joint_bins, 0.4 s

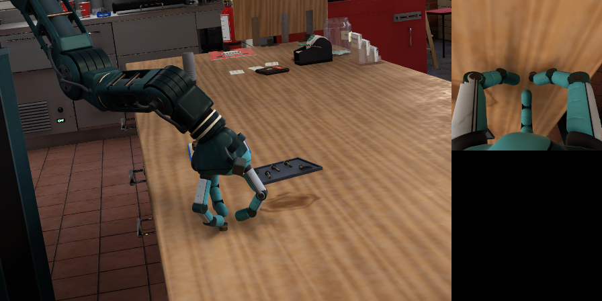R joints 28 34 60 26 -63 137, 578 -214 770, 0 0 -100, -98 -18 0, 27, tips 0 -22 137, 19 11 137, -19 11 136. Torso joints 647. Base. Camera 995 -1219 1194, -36 89 -27, 93 35 -11

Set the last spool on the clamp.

132 129 129 130 124 125 48 128 128 128 128 128 128 128 128 128 128 128 128 128
